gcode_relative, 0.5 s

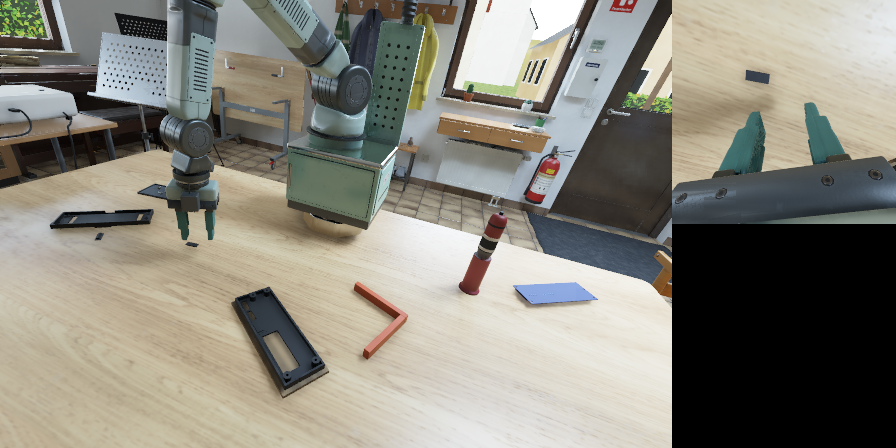R 339 -216 62, 0 -1 -100, -53 85 -1, 44. Camera 804 250 458, -84 -25 -49, -35 93 12

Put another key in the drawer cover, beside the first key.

G91 G1 X-21.3 Y-38.8 Z-18.7 A-0.1 B0.0 C-18.5 S43.7
